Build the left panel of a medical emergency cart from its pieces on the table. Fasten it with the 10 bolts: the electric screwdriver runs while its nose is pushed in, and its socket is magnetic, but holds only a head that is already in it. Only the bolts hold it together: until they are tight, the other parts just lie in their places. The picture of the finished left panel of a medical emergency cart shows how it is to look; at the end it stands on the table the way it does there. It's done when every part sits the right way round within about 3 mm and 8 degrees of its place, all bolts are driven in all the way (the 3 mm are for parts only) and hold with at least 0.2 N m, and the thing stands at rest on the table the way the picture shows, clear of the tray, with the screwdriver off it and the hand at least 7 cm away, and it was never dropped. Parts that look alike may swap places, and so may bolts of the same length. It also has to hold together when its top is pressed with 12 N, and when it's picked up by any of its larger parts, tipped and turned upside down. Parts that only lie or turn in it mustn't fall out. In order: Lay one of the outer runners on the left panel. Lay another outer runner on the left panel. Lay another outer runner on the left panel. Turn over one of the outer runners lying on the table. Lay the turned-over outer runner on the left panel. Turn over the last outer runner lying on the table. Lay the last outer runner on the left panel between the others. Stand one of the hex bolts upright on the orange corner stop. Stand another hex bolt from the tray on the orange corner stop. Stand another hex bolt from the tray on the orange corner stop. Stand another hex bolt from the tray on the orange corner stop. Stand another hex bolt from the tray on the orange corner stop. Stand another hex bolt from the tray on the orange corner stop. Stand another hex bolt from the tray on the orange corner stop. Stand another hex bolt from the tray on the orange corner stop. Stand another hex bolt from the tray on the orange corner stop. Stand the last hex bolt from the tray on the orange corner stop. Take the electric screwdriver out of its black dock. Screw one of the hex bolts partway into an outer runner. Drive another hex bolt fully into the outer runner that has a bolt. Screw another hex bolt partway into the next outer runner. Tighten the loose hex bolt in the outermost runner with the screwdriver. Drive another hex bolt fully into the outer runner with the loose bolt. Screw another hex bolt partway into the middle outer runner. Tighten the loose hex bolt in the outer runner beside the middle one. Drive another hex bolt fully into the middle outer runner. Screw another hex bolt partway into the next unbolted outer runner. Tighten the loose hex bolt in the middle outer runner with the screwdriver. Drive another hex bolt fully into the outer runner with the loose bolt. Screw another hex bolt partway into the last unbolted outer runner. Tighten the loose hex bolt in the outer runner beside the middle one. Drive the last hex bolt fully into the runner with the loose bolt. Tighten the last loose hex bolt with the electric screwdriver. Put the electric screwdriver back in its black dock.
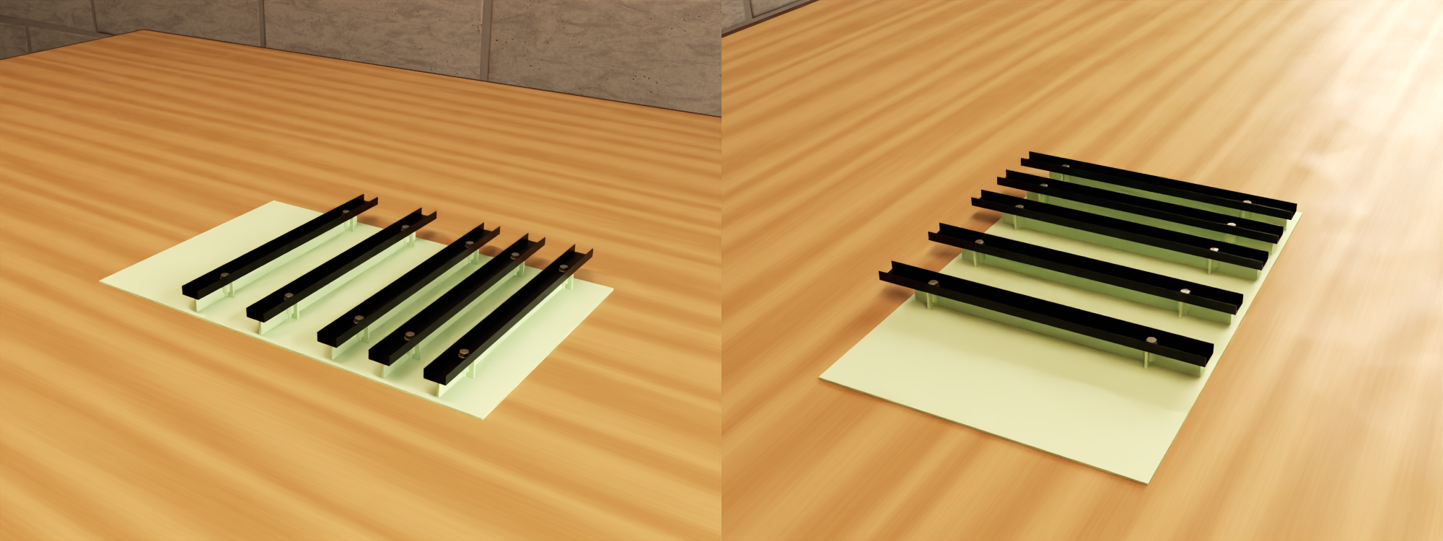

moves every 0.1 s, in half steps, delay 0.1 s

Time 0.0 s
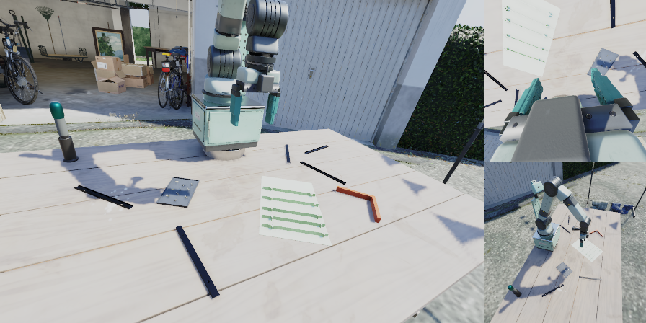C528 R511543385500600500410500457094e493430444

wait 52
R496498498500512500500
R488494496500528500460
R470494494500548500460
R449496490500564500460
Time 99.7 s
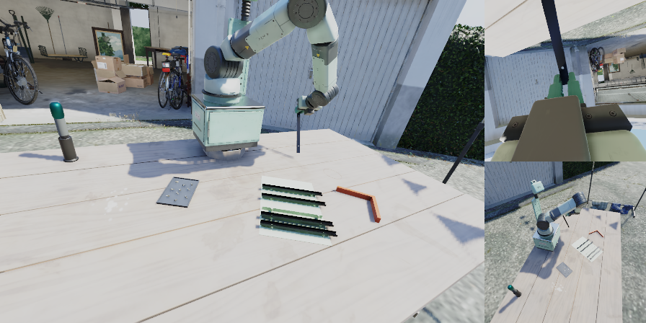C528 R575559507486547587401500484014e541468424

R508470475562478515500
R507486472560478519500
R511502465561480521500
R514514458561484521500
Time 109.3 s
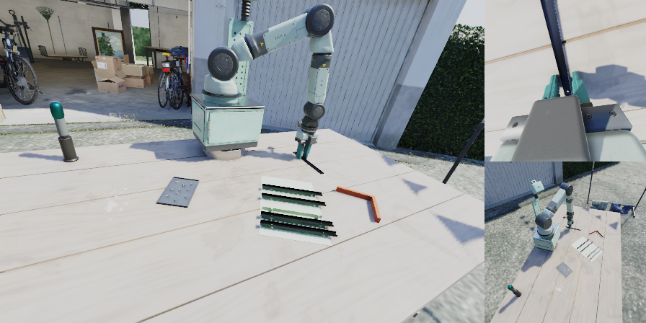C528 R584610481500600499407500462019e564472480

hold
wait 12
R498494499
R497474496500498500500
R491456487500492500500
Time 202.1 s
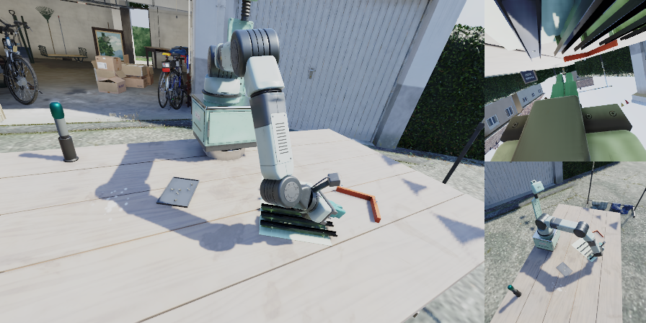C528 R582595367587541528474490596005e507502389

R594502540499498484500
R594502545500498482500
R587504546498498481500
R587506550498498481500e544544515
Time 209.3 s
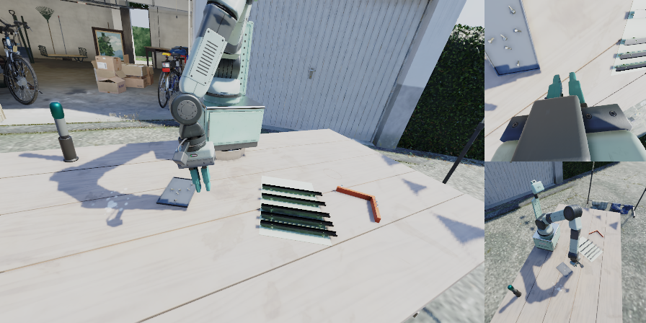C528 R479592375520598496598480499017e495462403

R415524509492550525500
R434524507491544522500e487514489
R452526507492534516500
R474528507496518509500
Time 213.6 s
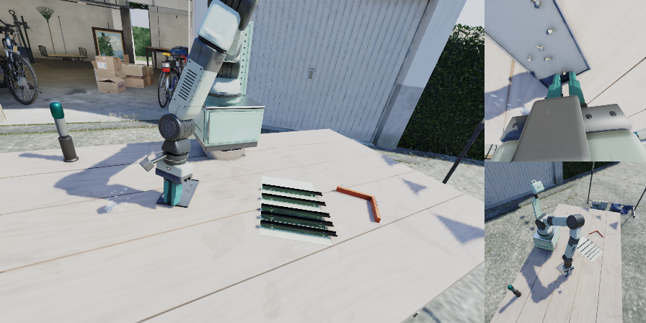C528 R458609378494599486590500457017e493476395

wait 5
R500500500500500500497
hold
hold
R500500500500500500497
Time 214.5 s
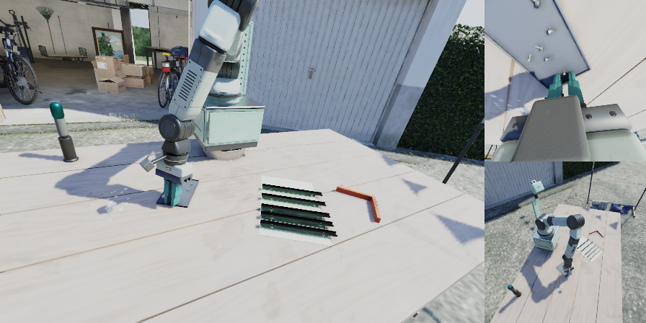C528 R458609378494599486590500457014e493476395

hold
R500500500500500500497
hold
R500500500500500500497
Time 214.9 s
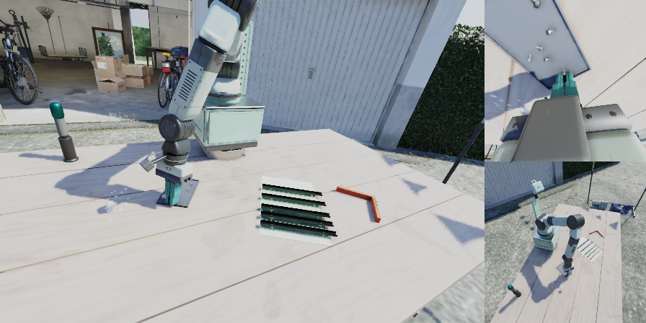C528 R458609378494599486590500457006e493476395

hold
hold
R500500500500500500507
hold
hold
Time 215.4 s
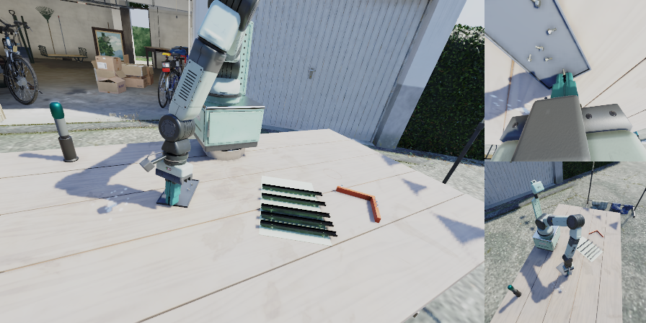C528 R458609378494599486590500457005e493476395

hold
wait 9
R500496500
R503480499501496498500
R513466497501486494500
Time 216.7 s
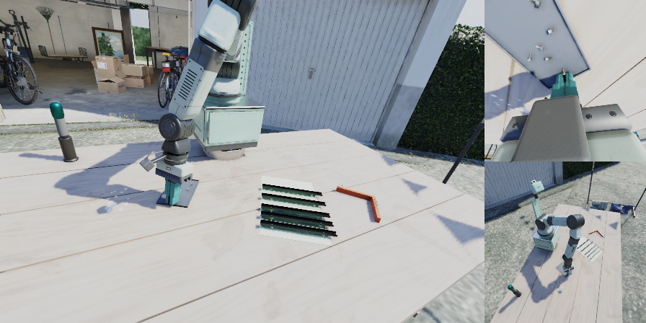C528 R458607377494599486591499458005e492474396

R539468493503466481500
R568476489504450470500
R586482489502444470500
R597484490497446470500
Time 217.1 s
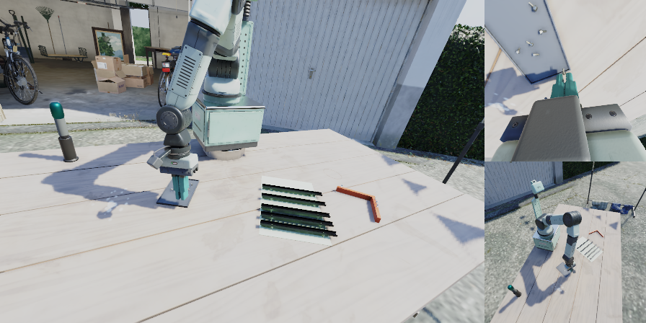C528 R471601375516598489598483489005e487468399

R603488491495452470500
R606490493492456471500
R608492494490460475500
R609494496488462474500
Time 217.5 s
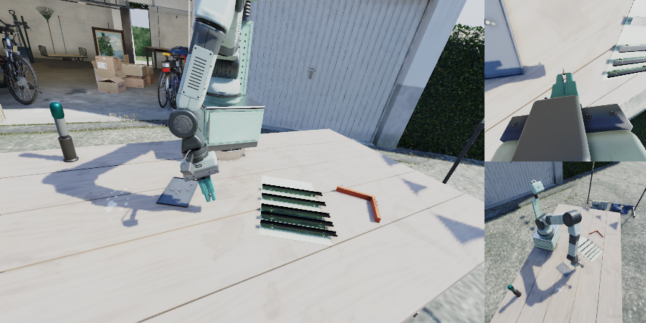C528 R494599373539592493590464524005e489468399

R605494496487466476500
R606490495487470478500
R607490496485470477500
R604492498485472477500
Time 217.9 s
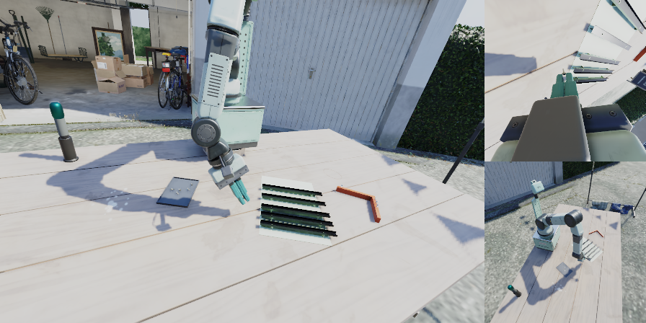C528 R518597373555583496574453549005e491470398

R606494502484474479500
R610496504484474479500
R610496504482474478500
R605496505480476477500
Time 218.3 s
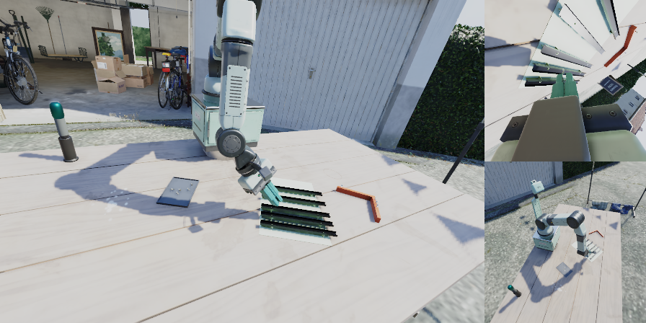C528 R539596373567574498556450566005e495473396

R600494505479478479500
R598494509479480479500
R601496513479480479500
R598500513479482479500
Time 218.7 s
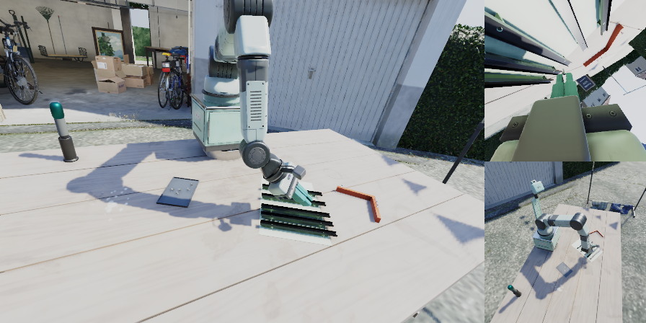C528 R562595374579562500535454582005e500480394

R599498516478482478500e540540496
R598496518476484477500
R598500518476484477500
R599502516474484476500
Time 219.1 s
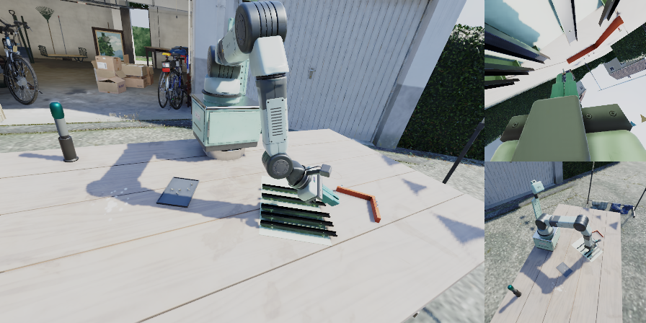C528 R584595378588548502517465592005e508489393

R599502516472486475500
R593500515472488475500
R593498520470488474500
R588502521472490475500
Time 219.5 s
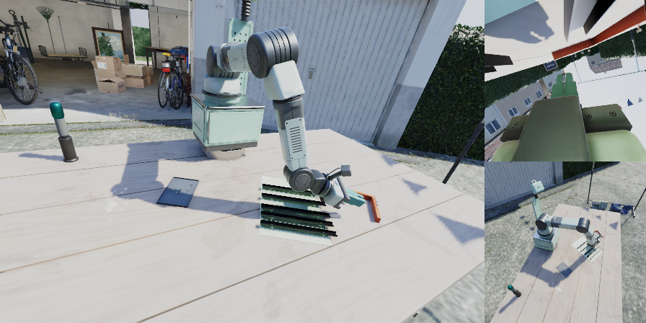C528 R608595382596529505499487599005e520504394

R578506519479494480500
R563508513484496487500
R543512508492498494500
R527516504
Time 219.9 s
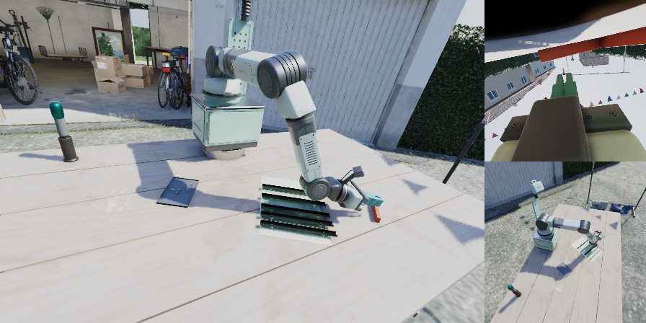C528 R621596385598519505495500600005e526512396

R513516502
R506512501
R503510499
R499508497
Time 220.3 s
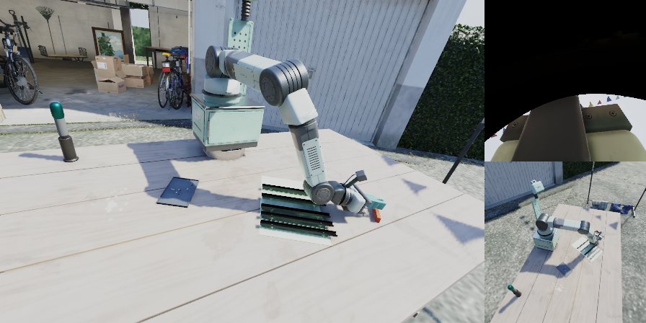C528 R624599385598519505495500600005e528517397

R499504497
Re507498504
hold
hold
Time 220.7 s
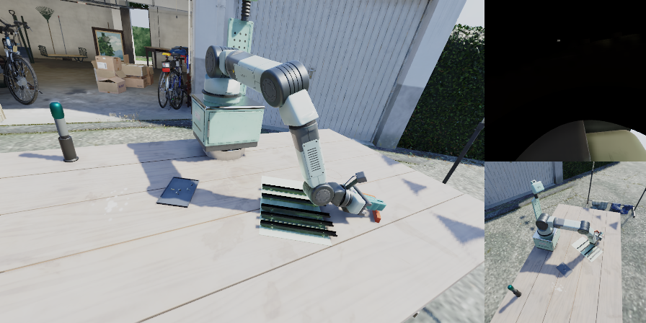C528 R624600385598519505495500600005e529518398

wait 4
R500500500498500499514
R500500500498500499506
R500500500500500500500
hold
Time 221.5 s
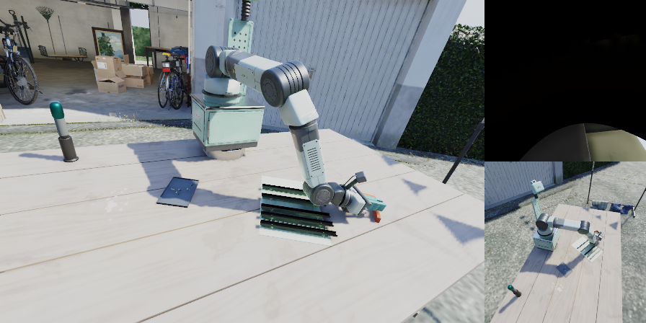C528 R624600385598519505495500600011e529518398

hold
hold
hold
hold
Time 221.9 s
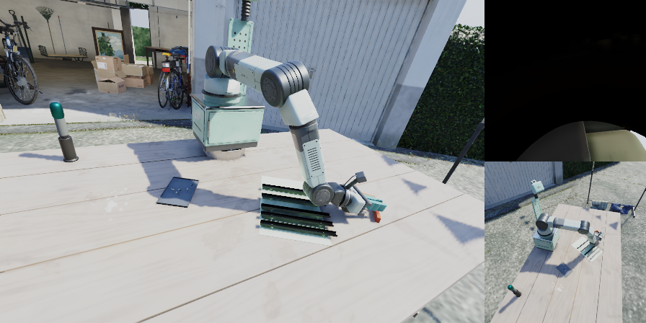C528 R624600385598519505495500600011e529518398

hold
hold
hold
hold
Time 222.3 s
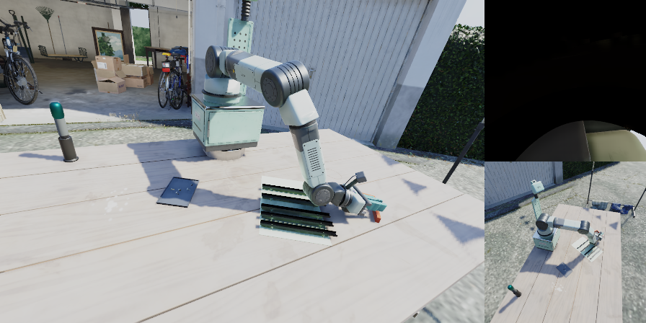C528 R624600385598519505495500600011e529518398

hold
R496494500
R485476499
R470462489506502505506
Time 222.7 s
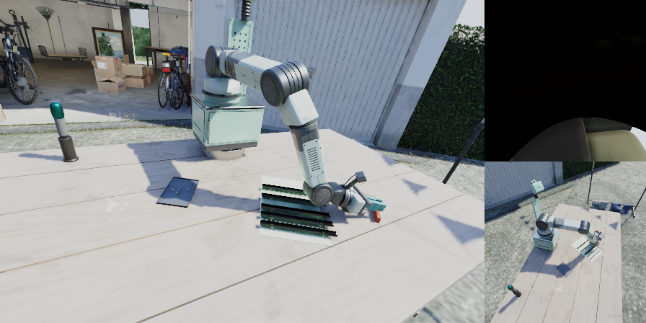C528 R624599385598519505495500600011e529517397

R449460472525506517500
R435468461538510526500
R425478453539514529500
R416486453538516528500
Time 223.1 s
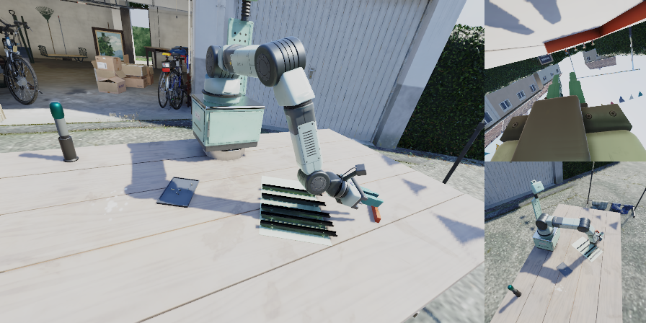C528 R613591380596529505500483599017e522503395

R407492453536516527500
R405496457534516526500
R407500462530518524500
R407500462529520523500e475462505
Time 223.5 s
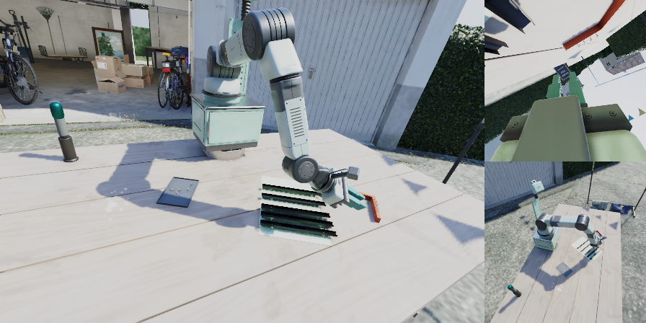C528 R593589370588547503518459589017e513490394

R408500465528520521500
R403498470526520520500
R397498473525520521500
R398496476523520521500
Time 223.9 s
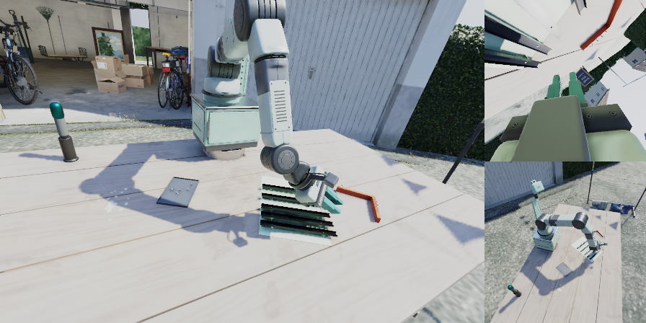C528 R572589363580560501539446575017e506482395

R399498483523522521500
R398500489521522520500
R397504495520522519500
R394508498521524520500
